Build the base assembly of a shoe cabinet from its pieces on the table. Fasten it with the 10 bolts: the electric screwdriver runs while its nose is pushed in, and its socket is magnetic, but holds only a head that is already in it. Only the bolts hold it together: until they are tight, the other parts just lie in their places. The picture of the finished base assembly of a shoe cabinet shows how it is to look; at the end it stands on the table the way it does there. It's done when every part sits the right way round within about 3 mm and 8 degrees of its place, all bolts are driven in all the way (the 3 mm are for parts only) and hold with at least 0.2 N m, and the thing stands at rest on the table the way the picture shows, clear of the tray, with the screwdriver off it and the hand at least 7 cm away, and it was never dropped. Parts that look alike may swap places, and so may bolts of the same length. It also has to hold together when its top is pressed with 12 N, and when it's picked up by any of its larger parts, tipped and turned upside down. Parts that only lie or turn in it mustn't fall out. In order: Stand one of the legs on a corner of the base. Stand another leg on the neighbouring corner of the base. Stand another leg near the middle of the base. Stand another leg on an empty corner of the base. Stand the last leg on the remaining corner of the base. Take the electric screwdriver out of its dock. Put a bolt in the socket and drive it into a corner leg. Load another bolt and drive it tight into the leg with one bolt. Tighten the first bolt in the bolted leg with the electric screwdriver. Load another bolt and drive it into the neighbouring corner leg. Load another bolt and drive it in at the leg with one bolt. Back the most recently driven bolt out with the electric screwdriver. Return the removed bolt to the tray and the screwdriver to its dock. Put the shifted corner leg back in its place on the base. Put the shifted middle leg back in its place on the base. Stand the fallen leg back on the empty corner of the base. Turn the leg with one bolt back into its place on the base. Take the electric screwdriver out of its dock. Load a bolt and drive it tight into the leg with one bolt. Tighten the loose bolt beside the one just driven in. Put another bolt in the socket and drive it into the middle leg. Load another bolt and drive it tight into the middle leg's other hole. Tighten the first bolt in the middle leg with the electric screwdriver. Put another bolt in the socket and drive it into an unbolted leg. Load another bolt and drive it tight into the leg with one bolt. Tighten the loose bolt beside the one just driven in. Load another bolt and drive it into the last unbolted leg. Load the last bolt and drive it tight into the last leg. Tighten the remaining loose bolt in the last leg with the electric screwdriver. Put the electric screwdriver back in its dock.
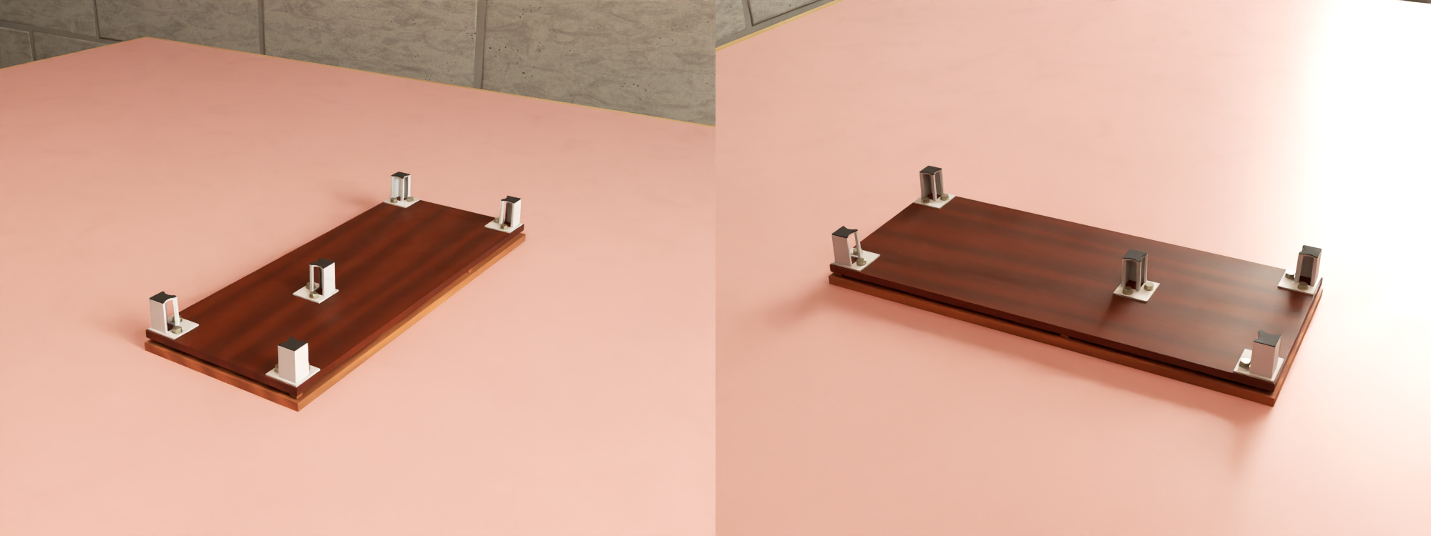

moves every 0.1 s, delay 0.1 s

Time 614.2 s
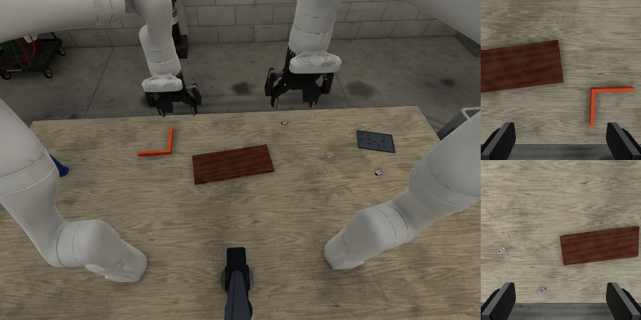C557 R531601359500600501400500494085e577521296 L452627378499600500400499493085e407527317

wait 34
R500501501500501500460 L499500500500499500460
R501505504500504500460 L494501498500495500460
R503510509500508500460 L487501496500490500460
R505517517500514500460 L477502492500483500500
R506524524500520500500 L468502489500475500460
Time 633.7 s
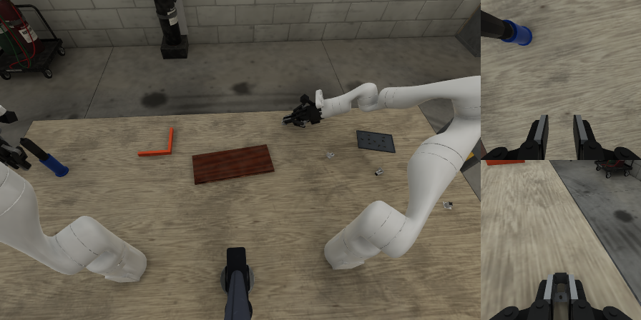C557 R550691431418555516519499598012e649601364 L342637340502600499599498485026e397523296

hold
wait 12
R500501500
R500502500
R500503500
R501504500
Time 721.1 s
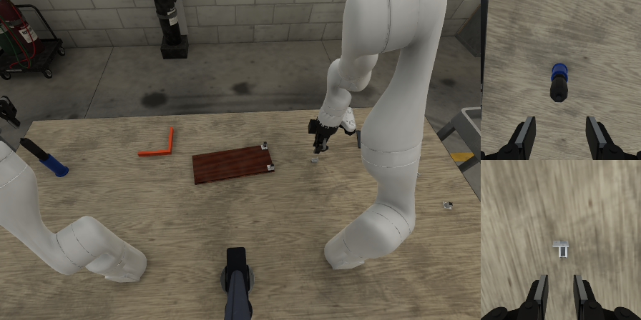C557 R570675380501600500490501401026e547535334 L324629369501600500596499528051e381532318

R498510499499500486500
R497512500498499482500
R498515500498499478500
R498517499497500475500
R497517499497500474500
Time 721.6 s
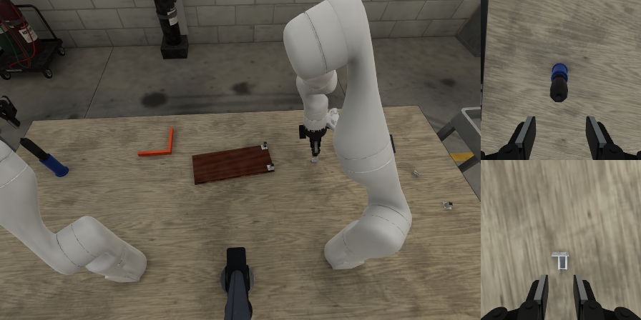C557 R569680380527596498490500400026e525546334 L324629369501600500596499528051e381532318

R497515500498499475500
R497513499498499478500
R498510499498500483500
R500506500499500489500
hold
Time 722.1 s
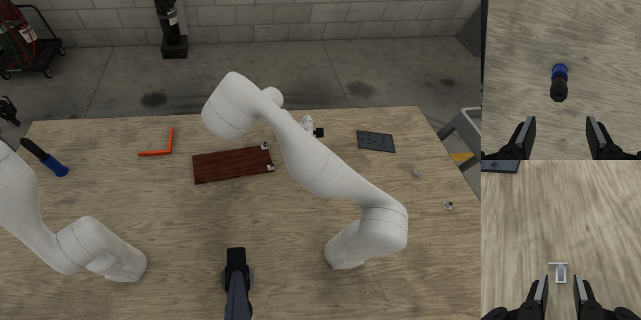C557 R567687380563577494491500400026e493575329 L324629369501600500596499528051e381532318

hold
hold
hold
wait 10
R500501500
R500502500
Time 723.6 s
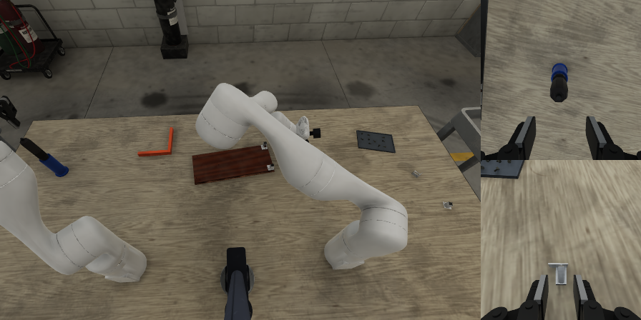C557 R568687380566575494491500400026e491579329 L324629369501600500596499528051e381532318

R501504499
R503506500
R504507500
R504508500
R504509500
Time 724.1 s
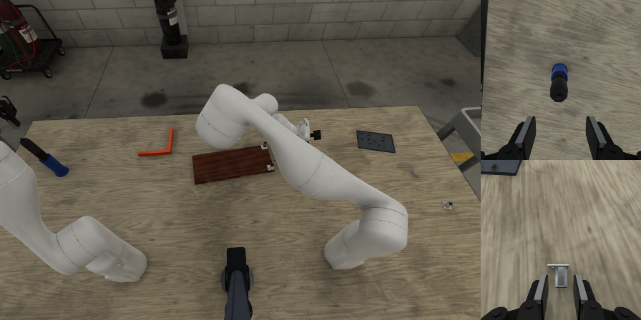C557 R569691380566575494491500400026e491581331 L324629369501600500596499528051e381532318

R504507500
R503504500
R501502500
hold
hold
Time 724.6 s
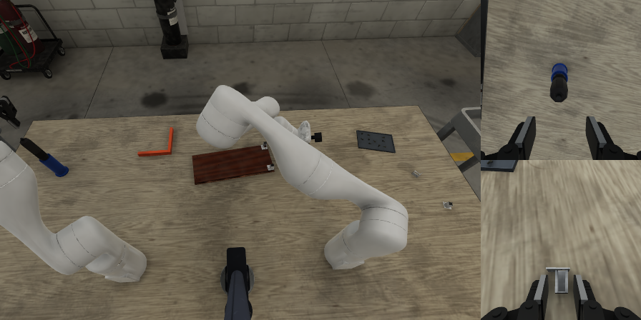C557 R570693380566575494491500400026e491583332 L324629369501600500596499528051e381532318

R500500500500500500474
hold
hold
hold
hold
hold
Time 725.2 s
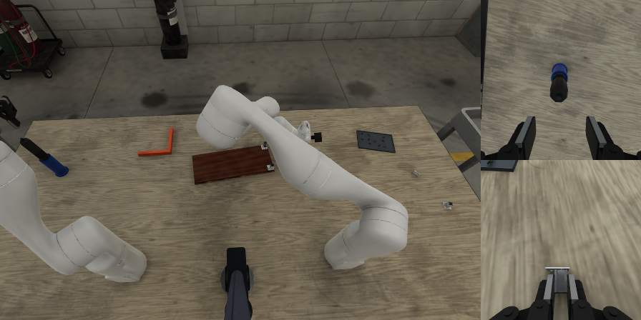C557 R570693380566575494491500400012e491583332 L324629369501600500596499528051e381532318

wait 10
R500497500
R499494500
R498490500499500501500
R498488499498499503500
R496487499496498508500
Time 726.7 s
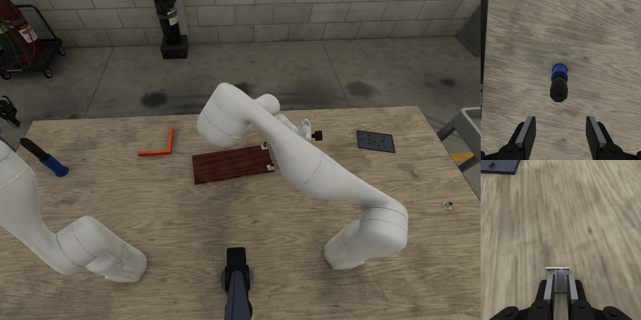C557 R570690380565575493491499400012e491580331 L324629369501600500596499528051e381532318

R494489498493497513500
R491493497490496519500
R489497496488495523500
R488499497489494526500
R488500498490494526500
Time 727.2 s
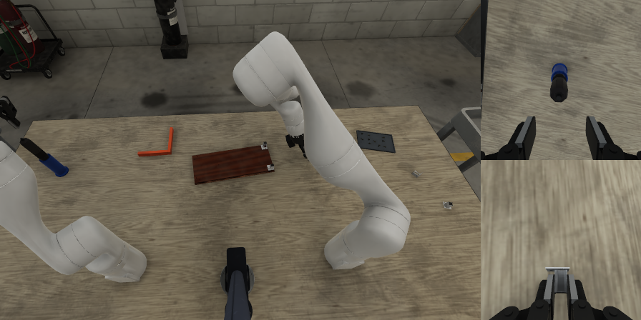C557 R565686378540590484502482402012e510561338 L324629369501600500596499528051e381532318

R488499498490494526500
R487499498491494525500
R488499497492494525500
R488500497493494525500
R488500498494494526500
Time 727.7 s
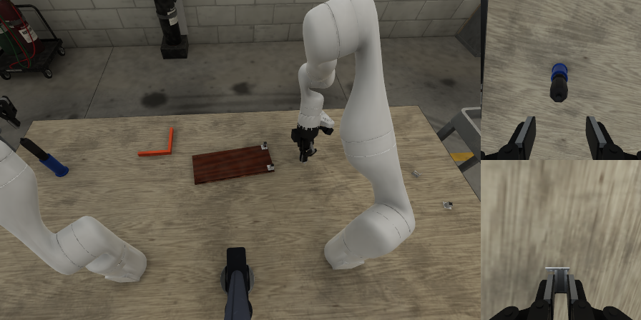C557 R559686377500596471525472407012e540549352 L324629369501600500596499528051e381532318

R487500497495494526500
R488499497495495527500
R488499498495495527500
R488500498496495528500
R487501497497495529500e546529530
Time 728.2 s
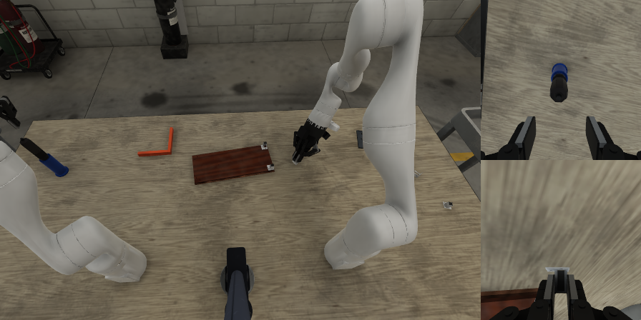C557 R552686376461584461546482413012e565552364 L324629369501600500596499528051e381532318

R489503497497496527500
R490506497498497524500
R493510497499498517500
R496512498499500510500
R498510499499500505500
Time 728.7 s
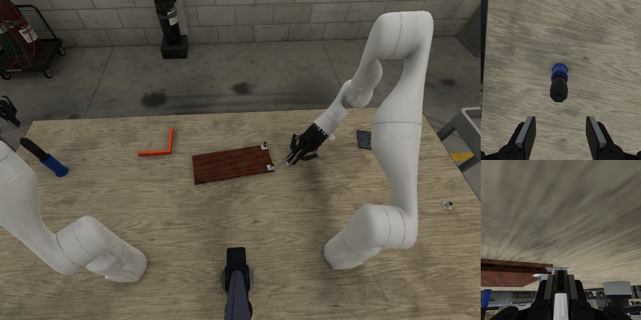C557 R547689375434561456556500417012e587569379 L324629369501600500596499528051e381532318

R499508499
hold
R500502499
hold
hold
hold
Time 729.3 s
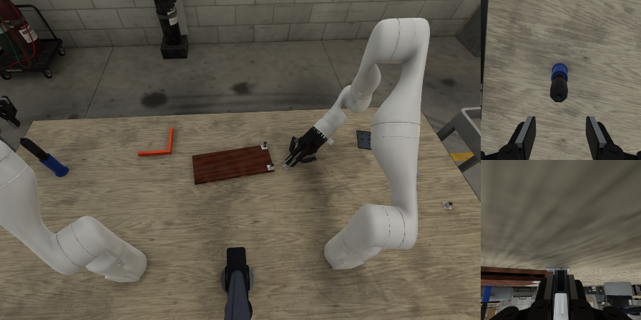C557 R547691375433559455556501417012e588572380 L324629369501600500596499528051e381532318

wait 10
R500501500
R500502500
R500503500
R501503500
R501504500
R500504500
